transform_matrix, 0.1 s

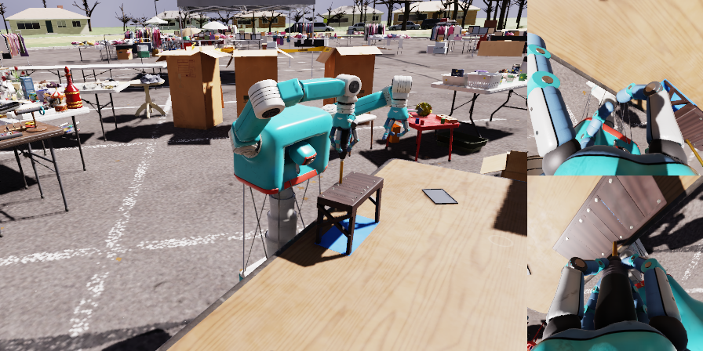R 386 -102 323, 0 -1 -100, -99 -17 0, 28, tips 0 -20 122, 21 0 123, 0 21 122, -20 0 122. L 385 289 280, 0 0 -100, 100 0 0, 11, tips 0 12 111, 96 0 108, 0 -12 111, -96 0 109. Base. Camera 1070 -1144 722, -67 64 -38, 70 71 -2
right matrix: 0.169 -0.986 -0.001 0.386 -0.986 -0.169 -0.008 -0.102 0.008 0.002 -1.000 0.323; gripper: 0.028; thumb: 0.000 -0.020 0.122; index: 0.021 0.000 0.123; middle: 0.000 0.021 0.122; ring: -0.020 0.000 0.122
left matrix: 0.002 1.000 -0.003 0.385 1.000 -0.002 -0.004 0.289 -0.004 -0.003 -1.000 0.280; gripper: 0.011; thumb: 0.000 0.012 0.111; index: 0.096 0.000 0.108; middle: 0.000 -0.012 0.111; ring: -0.096 0.000 0.109
base: 0.000 0.000 0.000

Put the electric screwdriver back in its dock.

right matrix: 0.169 -0.986 -0.004 0.387 -0.986 -0.169 -0.008 -0.102 0.008 0.005 -1.000 0.319; gripper: 0.013; thumb: 0.001 0.003 0.109; index: -0.012 -0.001 0.101; middle: 0.004 -0.011 0.101; ring: 0.011 0.000 0.102
left matrix: 0.002 1.000 -0.004 0.386 1.000 -0.002 -0.003 0.289 -0.003 -0.004 -1.000 0.280; thumb: 0.000 0.013 0.111; index: 0.097 0.000 0.108; middle: 0.000 -0.013 0.111
